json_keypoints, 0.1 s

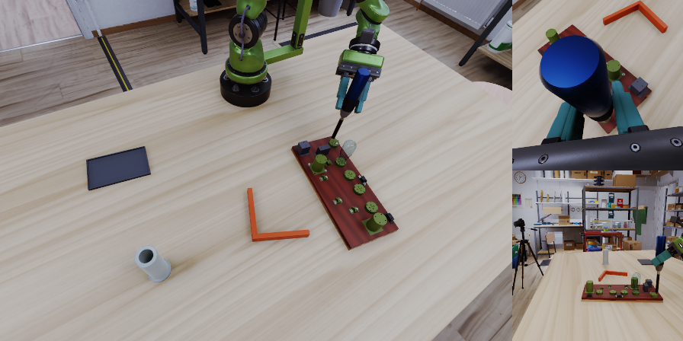R 332 97 159, 54 -52 -66, -70 -72 0, 36. Camera 622 -380 588, -45 34 -83, 52 85 7
{"arm": {"points": [266.5, 160.0, 237.4, 351.3, 117.3, 158.8, 312.0, 76.9, 158.6]}}

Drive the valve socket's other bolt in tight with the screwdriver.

{"arm": {"points": [266.0, 159.6, 236.4, 338.7, 104.4, 157.8, 324.2, 89.4, 157.7]}}
